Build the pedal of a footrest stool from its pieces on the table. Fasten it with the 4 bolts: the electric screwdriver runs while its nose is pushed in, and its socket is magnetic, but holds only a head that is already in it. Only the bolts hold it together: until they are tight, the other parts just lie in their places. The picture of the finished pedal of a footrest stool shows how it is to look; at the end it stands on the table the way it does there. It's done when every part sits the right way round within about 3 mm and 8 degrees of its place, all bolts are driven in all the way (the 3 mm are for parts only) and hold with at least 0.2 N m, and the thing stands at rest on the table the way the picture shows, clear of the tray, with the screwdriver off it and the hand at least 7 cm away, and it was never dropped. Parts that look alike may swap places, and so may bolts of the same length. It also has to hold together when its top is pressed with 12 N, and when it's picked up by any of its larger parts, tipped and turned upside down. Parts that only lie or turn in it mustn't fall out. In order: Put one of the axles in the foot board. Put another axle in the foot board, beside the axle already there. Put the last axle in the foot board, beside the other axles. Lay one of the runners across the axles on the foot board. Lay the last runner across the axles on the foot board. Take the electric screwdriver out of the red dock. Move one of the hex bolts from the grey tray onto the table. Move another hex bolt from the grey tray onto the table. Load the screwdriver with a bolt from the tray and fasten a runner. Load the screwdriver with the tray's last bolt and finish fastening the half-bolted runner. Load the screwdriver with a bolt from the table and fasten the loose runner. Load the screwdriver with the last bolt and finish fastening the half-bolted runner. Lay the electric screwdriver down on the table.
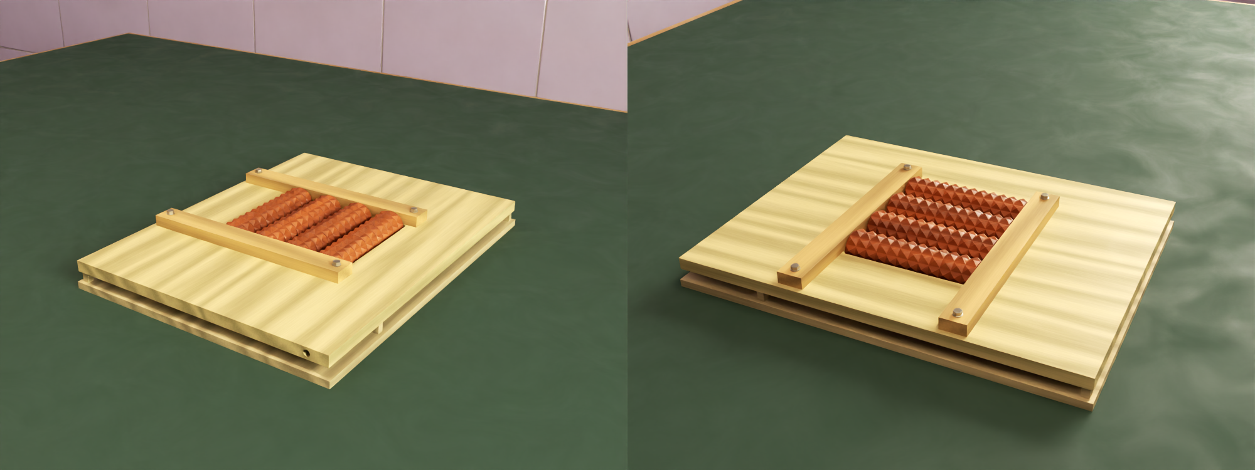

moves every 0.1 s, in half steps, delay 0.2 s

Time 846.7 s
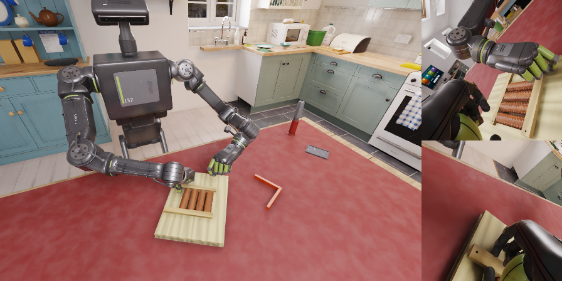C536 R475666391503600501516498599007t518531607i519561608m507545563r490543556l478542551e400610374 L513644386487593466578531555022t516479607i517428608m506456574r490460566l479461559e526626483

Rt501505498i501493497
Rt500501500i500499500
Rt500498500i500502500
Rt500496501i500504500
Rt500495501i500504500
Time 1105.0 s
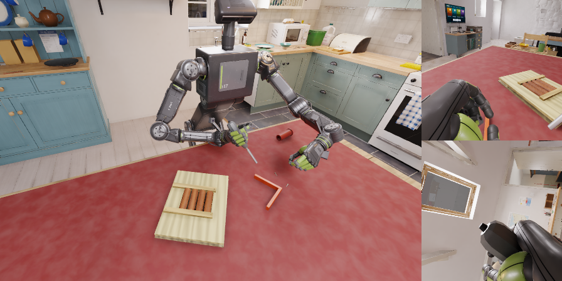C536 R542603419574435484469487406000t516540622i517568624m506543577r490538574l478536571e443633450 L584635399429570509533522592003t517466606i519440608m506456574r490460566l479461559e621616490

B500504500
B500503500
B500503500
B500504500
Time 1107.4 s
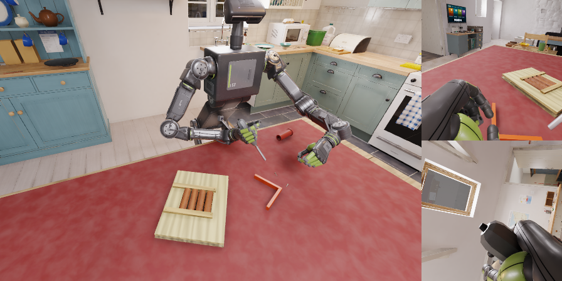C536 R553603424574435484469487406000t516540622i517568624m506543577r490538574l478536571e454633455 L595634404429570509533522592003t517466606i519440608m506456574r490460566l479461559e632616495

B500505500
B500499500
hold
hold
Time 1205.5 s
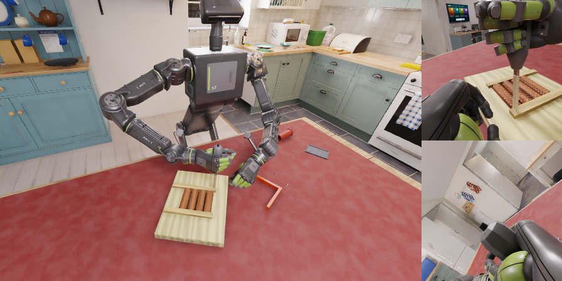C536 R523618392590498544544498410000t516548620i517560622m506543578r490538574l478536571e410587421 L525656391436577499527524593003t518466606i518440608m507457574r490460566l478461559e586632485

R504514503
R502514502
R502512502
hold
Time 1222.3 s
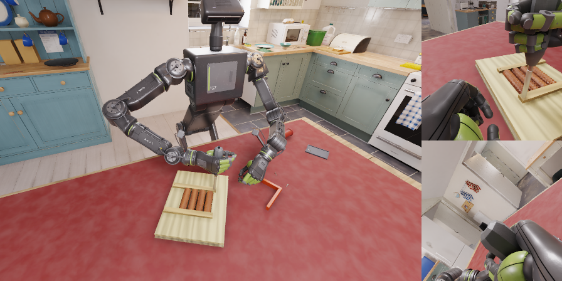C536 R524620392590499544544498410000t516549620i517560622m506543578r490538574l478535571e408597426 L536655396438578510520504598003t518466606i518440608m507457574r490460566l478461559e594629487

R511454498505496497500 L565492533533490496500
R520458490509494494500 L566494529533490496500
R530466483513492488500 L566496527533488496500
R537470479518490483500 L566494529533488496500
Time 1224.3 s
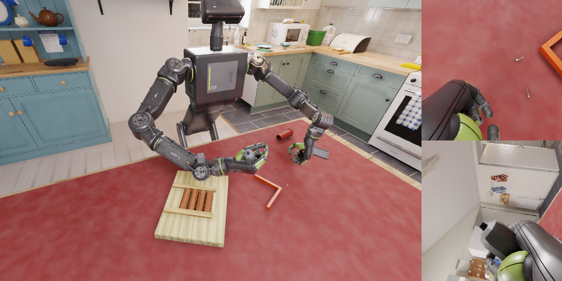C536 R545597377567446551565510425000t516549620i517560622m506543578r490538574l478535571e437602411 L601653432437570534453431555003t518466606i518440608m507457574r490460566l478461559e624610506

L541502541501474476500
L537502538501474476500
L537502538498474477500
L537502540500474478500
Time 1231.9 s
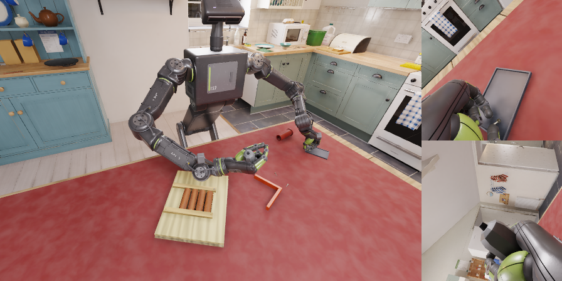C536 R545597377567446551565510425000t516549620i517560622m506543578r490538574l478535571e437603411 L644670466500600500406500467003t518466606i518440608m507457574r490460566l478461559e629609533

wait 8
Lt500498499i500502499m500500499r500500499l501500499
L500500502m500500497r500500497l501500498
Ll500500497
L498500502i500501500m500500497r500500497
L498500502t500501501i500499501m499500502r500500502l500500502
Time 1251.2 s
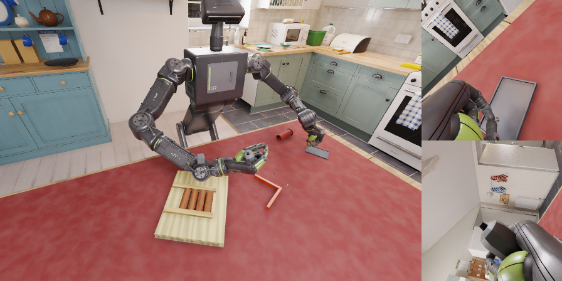C536 R545597377567445551565510425000t516549620i517560622m506543578r490538574l478535571e437603411 L646664467500600500406500467000t518459606i519447608m507456563r490457556l478459551e623618535

hold
hold
hold
hold
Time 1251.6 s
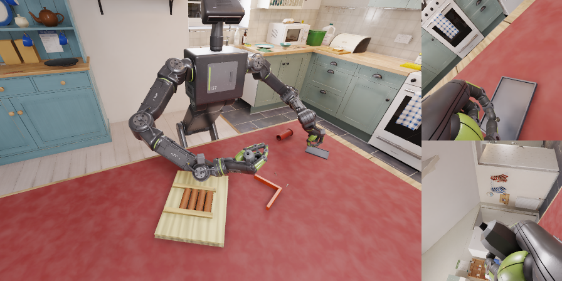C536 R545597377567445551565510425000t516549620i517560622m506543578r490538574l478535571e437603411 L646664467500600500406500467000t518459606i521447608m507456563r490457556l478459551e623618535

hold
Lt501493497
hold
hold
Li499508495
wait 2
Lt501493496
hold
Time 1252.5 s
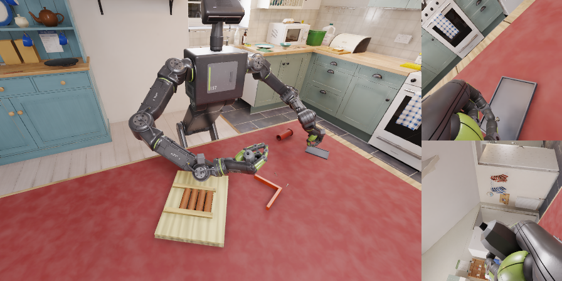C536 R545597377567445551565510425000t516549620i517560622m506543578r490538574l478535571e437603411 L646664467500600500406500467000t518459606i519447608m507456563r490457556l478459551e623618535

hold
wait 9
L494488499498502500500
L489476494496502501500
L478470486491506502500
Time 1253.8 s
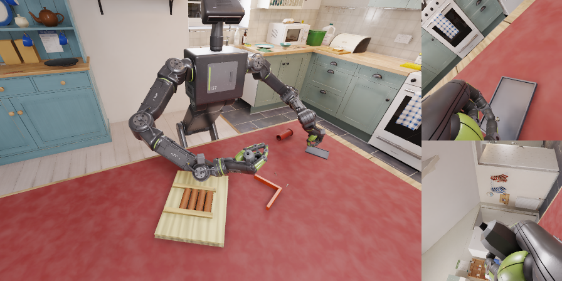C536 R545597377567445551565510425000t516549620i517560622m506543578r490538574l478535571e437603411 L646664466500600500406500467000t518459606i519447608m507456563r490457556l478459551e623618535

L464470477487512506500
L448480465482516509500
L436488453478518510500
L431492448474520509500e489516492
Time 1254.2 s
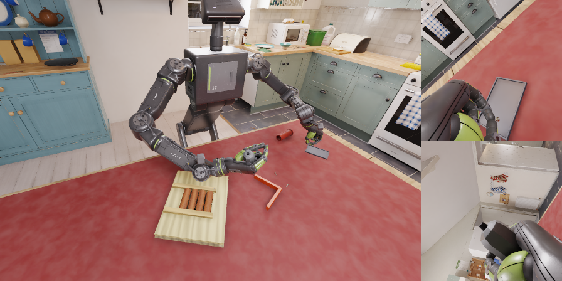C536 R545597377567445551565510425000t516549620i517560622m506543578r490538574l478535571e437603411 L640658462497600492404495474000t518459606i519447608m507456563r490457556l478459551e623617535

L429494449474522509500
L427494449474522509500
L427494449474522509500
L431494449473522511500
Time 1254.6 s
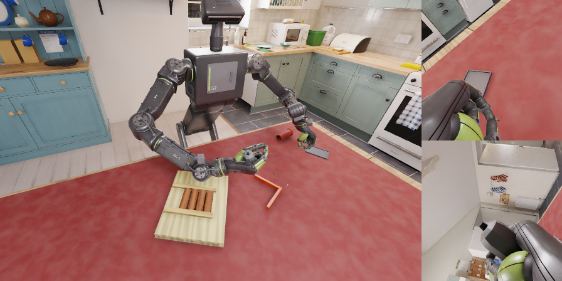C536 R545597377567445551565510425000t516549620i517560622m506543578r490538574l478535571e437603411 L624657449487596475402484491000t518459606i519447608m507456563r490457556l478459551e620621534

L431492449473522511500
L431490449474522509500e484516491
L431494449474522509500
L431496449473522511500
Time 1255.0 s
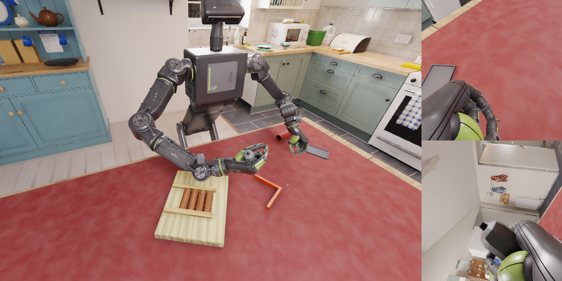C536 R545597377567445551565510425000t516549620i517560622m506543578r490538574l478535571e437603411 L608655437475588460403477511000t518459606i519447608m507456563r490457556l478459551e616627531

L432498450473522511500
L433498448474522509500
L431496446474522509500e478520479
L431496446473520511500
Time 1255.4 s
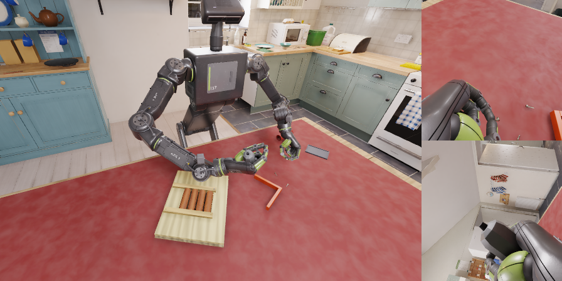C536 R545597377567445551565510425000t516549620i517560622m506543578r490538574l478535571e437603411 L594655426462578450408475530000t518459606i519447608m507456563r490457556l478459551e611631529

L431496446473520511500
L431496446474522509500
L431494446474522509500e475514471
L431494448473522511500
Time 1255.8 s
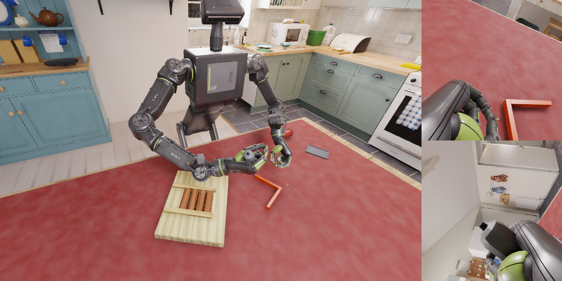C536 R545597377567445551565510425000t516549620i517560622m506543578r490538574l478535571e437603411 L576653412446562443418476551000t518459606i519447608m507456563r490457556l478459551e605636524

L431492448473522511500
L434492450476520509500
L438492451478518508500
L451486458482514507500e486498458
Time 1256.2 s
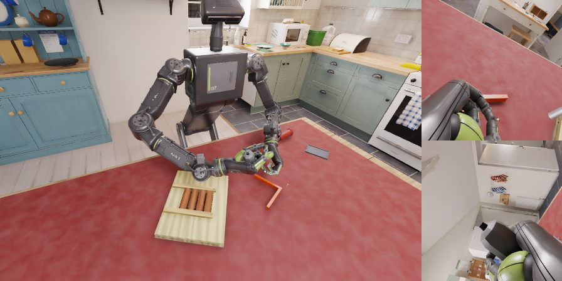C536 R545597377567445551565510425000t516549620i517560622m506543578r490538574l478535571e437603411 L561652399432546443430482569000t518459606i519447608m507456563r490457556l478459551e599639517

L466482467487508504500
L480482480493504503500
L487484491
L496488497
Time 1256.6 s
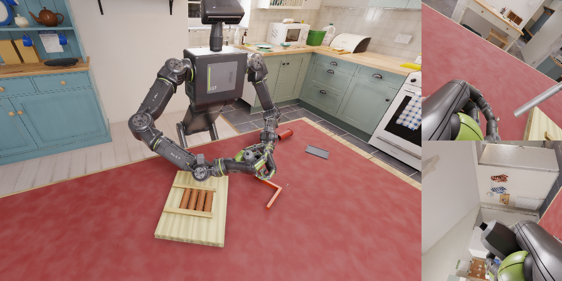C536 R545597377567445551565510425000t516549620i517560622m506543578r490538574l478535571e437603411 L550649391426537444437488577000t518459606i519447608m507456563r490457556l478459551e595639509

hold
hold
hold
hold
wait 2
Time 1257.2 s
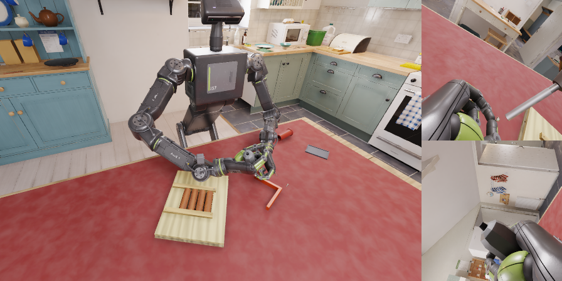C536 R545597377567445551565510425000t516549620i517560622m506543578r490538574l478535571e437603411 L549647389425536445437488577000t518459606i519447608m507456563r490457556l478459551e594639507

hold
hold
hold
hold
hold
hold
Lt501494496
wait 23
Lt500493497
hold
hold
hold
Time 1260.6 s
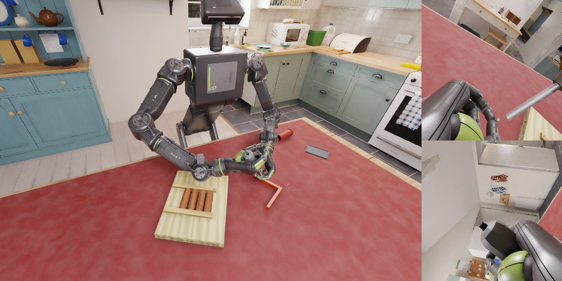C536 R545597377567445551565510425000t516549620i517560622m506543578r490538574l478535571e437603411 L549647389425537445437488577000t518459606i519447608m507456563r490457556l478459551e594639507

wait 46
L498498502t500491494i502510493
L492496500502498502500t501486491i503514490
L490494500505496505500
L492490500i503515489
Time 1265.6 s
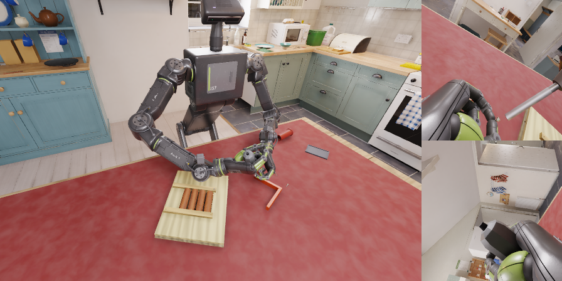C536 R545597377567445551565510425000t516549620i517560622m506543578r490538574l478535571e437603411 L549647389425537445437488577000t518459606i520447608m507456563r490457556l478459551e594639507

L496490499t502485491
L498490500
L498492500
hold
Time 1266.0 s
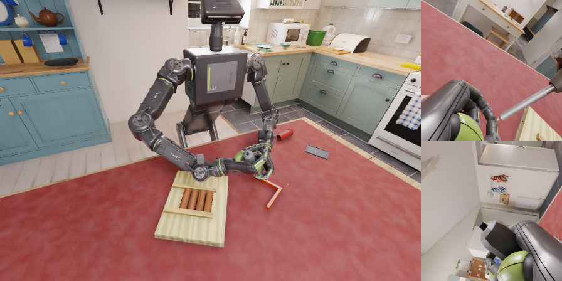C536 R545597377567445551565510425000t516549620i517560622m506543578r490538574l478535571e437603411 L547646389425536444436485575000t518459606i519447608m507456563r490457556l478459551e592640506

L500494502
L498496502
L498498500
hold
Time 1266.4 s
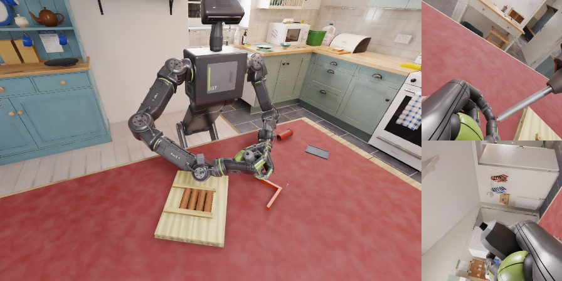C536 R545597377567445551565510425000t516549620i517560622m506543578r490538574l478535571e437603411 L547645388425536444436485575000t518459607i519447608m507456563r490457556l478459551e591640505

L502498500
L504496501
L504494503
L503494505
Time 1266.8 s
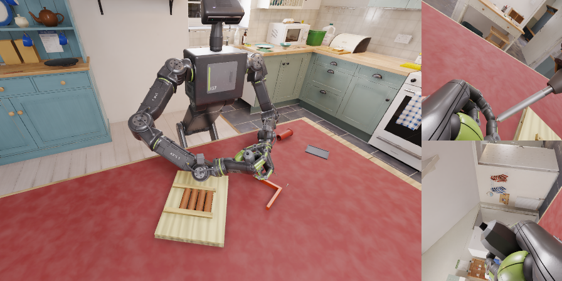C536 R545597377567446551565510425000t516549620i517560622m506543578r490538574l478535571e437603411 L547645388425536444436485575000t518459607i519447608m507456563r490457556l478459551e591640505

hold
L501496504
L499496504
L497496504
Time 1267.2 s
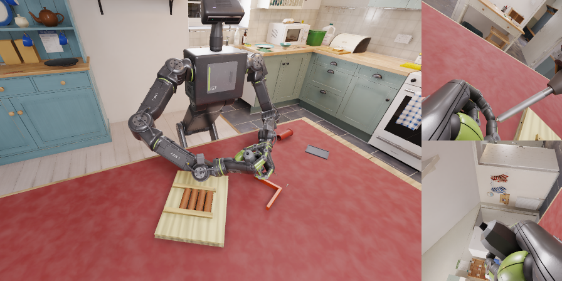C536 R545597377567445551565510425000t516549620i517560622m506543578r490538574l478535571e437603411 L547645388425536444436485575000t518459607i519447608m507456563r490457556l478459551e592640505

L496498501
hold
L498500500
hold
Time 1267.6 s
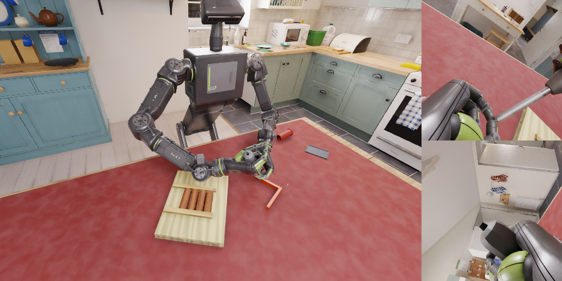C536 R545597377567445551565510425000t516549620i517560622m506543578r490538574l478535571e437603411 L547645388425536444436485575000t518459607i519447608m507456563r490457556l478459551e591640505

L502498500
hold
hold
L500496502
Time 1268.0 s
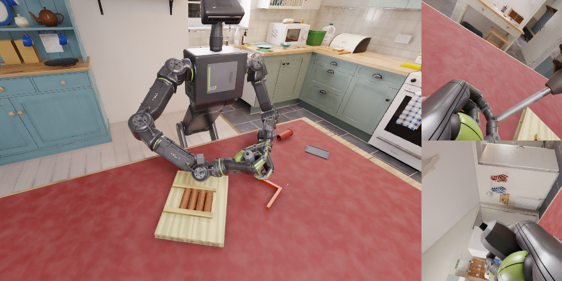C536 R545597377567446551565510425000t516549620i517560622m506543578r490538574l478535570e437603411 L547645388425536444436485576000t518459607i519447608m507456563r490457556l478459551e591640505

L498492500
L495490497
L491488494
L491486492
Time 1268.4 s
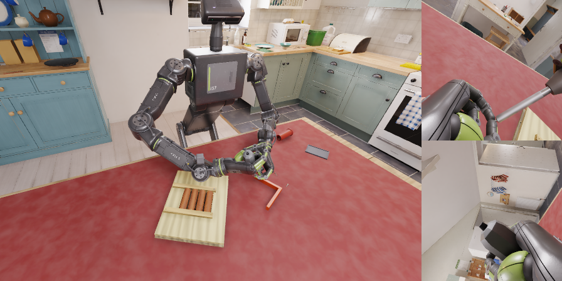C536 R545597377567446551565509425000t516549620i517560622m506543578r490538574l478535570e437603411 L547644388425536444436485575000t518459607i519447608m507456563r490457556l478459551e591640504

L491484492
hold
hold
hold
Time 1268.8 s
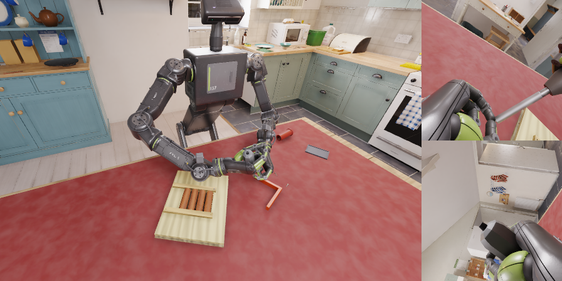C536 R544597376567447552565509425000t516549620i517560622m506543578r490538574l478535570e437602411 L545644386426537444436484575000t516459606i519447608m507456563r490457556l478459551e590640503

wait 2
L498490500
L499492504
L501494506e506498501
L503496507
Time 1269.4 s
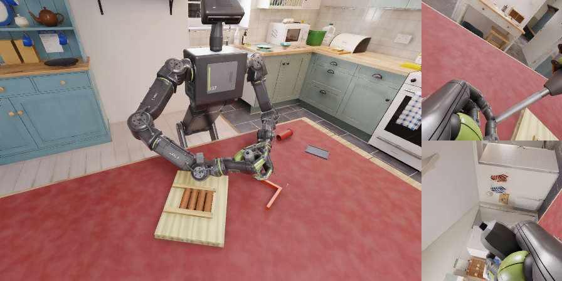C536 R545597376567447552565509425000t516549620i517560622m506543578r490538574l478535570e437602411 L546644386426537444436484575000t516459606i519447608m507456563r490457556l478459551e590640503

L503496505
hold
L500496502
hold
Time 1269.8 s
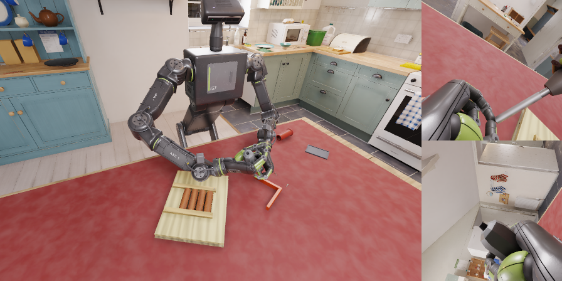C536 R545597377567446551565510425000t516549620i517560622m506543578r490538574l478535570e437602411 L546644387425536444436484575000t516459606i519447608m507456563r490457556l478459551e591640504

Lt504486491
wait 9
Lt505486491
hold
hold
hold
hold
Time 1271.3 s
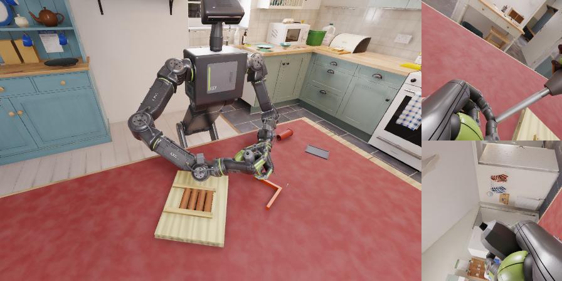C536 R545597377567446551565510425000t516549620i517560622m506543578r490538574l478535570e437602411 L546644387425536444436484575000t517459607i519447608m507456563r490457556l478459551e591640504

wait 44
Li504515488
hold
hold
hold
hold
hold
hold
hold
hold
hold
hold
hold
hold
hold
hold
hold
Lt504486492
hold
hold
hold
hold
hold
hold
hold
hold
hold
hold
hold
hold
hold
hold
hold
hold
hold
hold
hold
hold
hold
hold
hold
hold
hold
hold
hold
hold
hold
hold
Lt503489494i503512491
L500498502t501496498i501504497
Lt500501500i500499500
Lt500503500i500497500
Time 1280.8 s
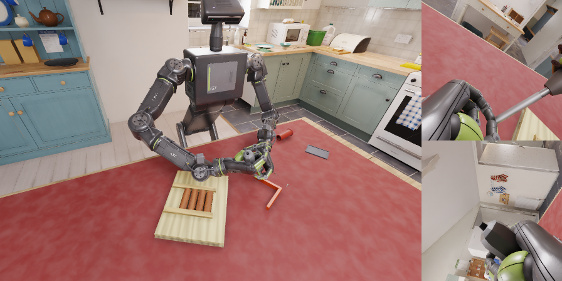C536 R545597377567446551565510425000t516549620i517560622m506543578r490538574l478535570e437602411 L546644387425536444436485575000t518459607i519447608m507456563r490457556l478459551e591640504

Lt500504500i499497500
hold
hold
Lt501500500
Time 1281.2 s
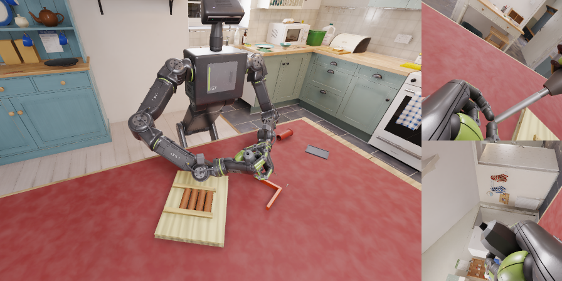C536 R545597377567446551566510425000t516549620i517560622m506543578r490538574l478535571e437603411 L546644387425536444436485575000t517462607i518444608m507456563r490457556l478459551e591640504

Lt501502500i500497500m500500502r500501501l500501501
Lt500503500m500501506r500500503l501501504
L501500504m500502507r500501504l500501503
L503504505m500501507r500503504l501501506
L505508507m499500505r500502505
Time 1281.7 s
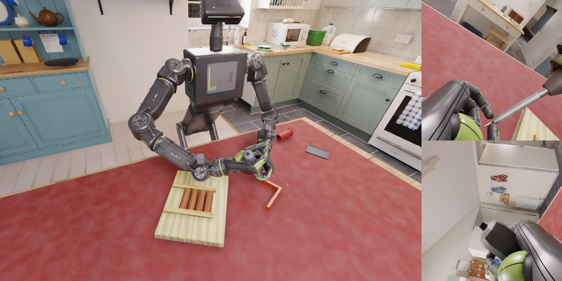C536 R545597377567445551565510425000t516549620i517560622m506543578r490538574l478535571e437603411 L546644387425536444436485575001t518465607i518441608m507456567r490457558l478460554e591640504

L506510509r500501505l501501504
L506512511
L506514511m500499501r500500502
L506514511
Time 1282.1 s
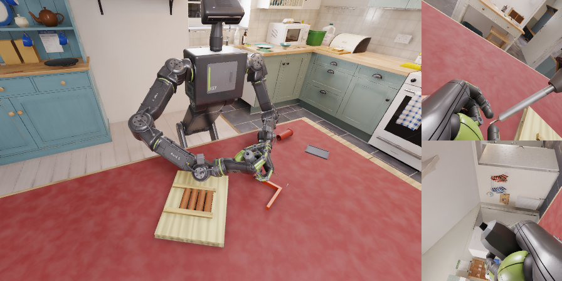C536 R545597377567445551565510425000t516549620i517560622m506543578r490538574l478535571e437603411 L547646388425536444436485575002t517466607i518440608m506457573r490460564l479461559e591640505

L506510511r500500501
L504506509
hold
hold
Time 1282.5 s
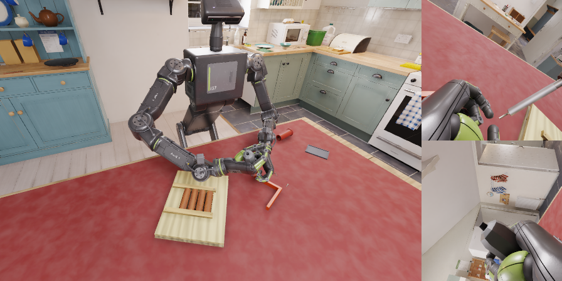C536 R545597377567445551565510425000t516549620i517560622m506543578r490538574l478535571e437603411 L548650390425536444436485575003t517466607i518440608m506456574r490460566l479461559e592640508

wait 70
R503496505 L502498502
R505496505 L505498505 B500498500
R509496508 L509498508 B500495500
R511496508 L511498508 B500493500
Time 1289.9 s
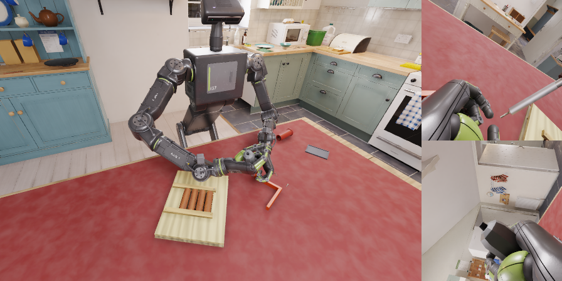C536 R545597377567445551565510425000t516549620i517560622m506543578r490538574l478535571e437603411 L548650390425536444436485575003t517466607i518440608m506456574r490460566l479461559e592641508

R512496511 L513498509 B500492500
R518494512 L518498510 B500491500
R522496513 L522498513e523490509 B500489500
R524496515 L524496513 B500487500
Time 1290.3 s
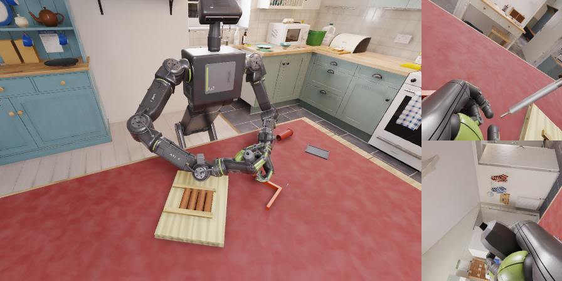C536 R545597377566445551565510425000t516549620i517560622m506543578r490538574l478535571e436604410 L548650391425536444436485575003t517466607i518440608m506456574r490460566l479461559e591640509

R524496515 L524496513 B500486500
R526496515 L524498513 B500486500
R527496516 L526498515 B500485500
R529496518 L529498518 B500484500
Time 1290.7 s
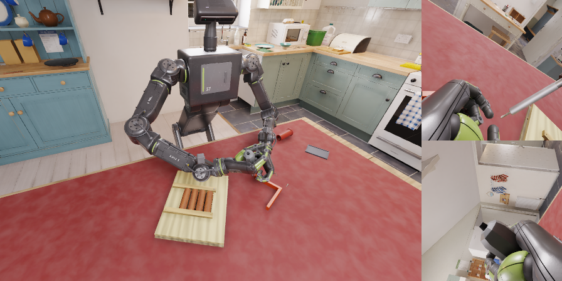C536 R545597377567445551565510425000t516549620i517560622m506543578r490538574l478535571e434605408 L549650391425536444436485575003t517466607i518440608m506456574r490460566l479461559e591638509

R527496516 L527498516 B500484500
R527496516 L526498515 B500485500
R527496516 L527498516 B500485500
R527496518 L527498516 B500485500
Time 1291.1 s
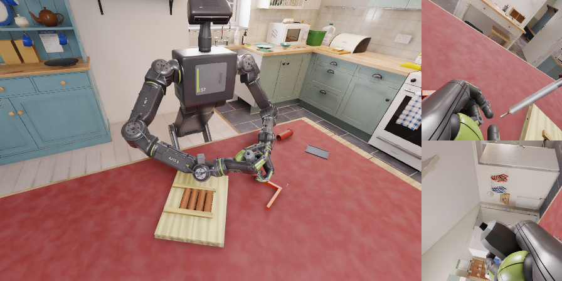C536 R545597377566445551566510425000t516549620i517560622m506543578r490538574l478535571e432607405 L548650391425536444436485575003t517466607i518440608m506456574r490460566l479461559e590636509

R524496515 L524496513 B500486500
R522496514 L522496513 B500487500
R520496512 L520498512 B500488500
R518496512 L516498509 B500490500
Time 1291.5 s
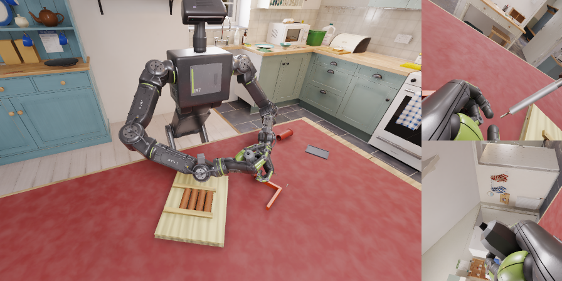C536 R545597377566445551566510425000t516549620i517560622m506543578r490538574l478535571e431609402 L548650391425536444436485575003t517466607i518440608m506456574r490460566l479461559e588633510

R515494509 L513498509e515488505 B500492500
R511496506 L511498508 B500494500
R509496508 L509498506 B500496500
B500497500
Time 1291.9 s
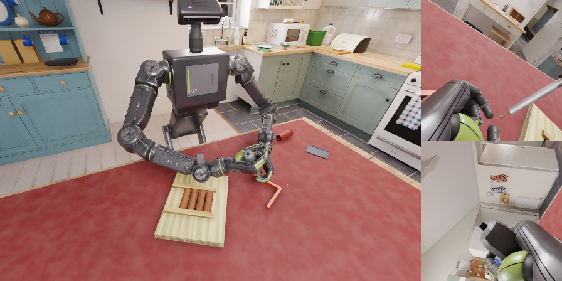C536 R545597377566445551566510425000t516549620i517560622m506543578r490538574l478535571e430610400 L548650391425536444436485575003t517466607i518440608m506456574r490460566l479461559e588631510

hold
hold
R500496502
hold
